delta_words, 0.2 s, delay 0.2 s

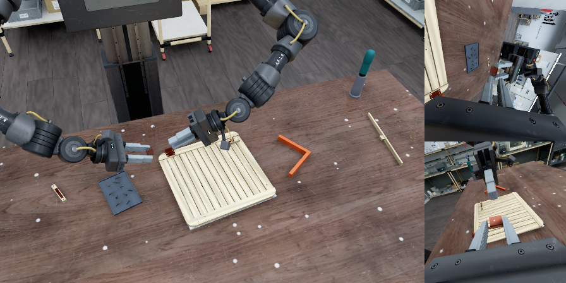R -187 827 699, 88 39 28, 30 0 -95, 31. L -105 800 719, -88 38 -27, -36 -93 -11, 11. Base. Camera 1007, 1 74 67, 100 -1 0

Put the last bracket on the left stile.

R right 19 up 2 away 1 tipright 1 close 31 L left 18 down 7 near 5 ccw 1
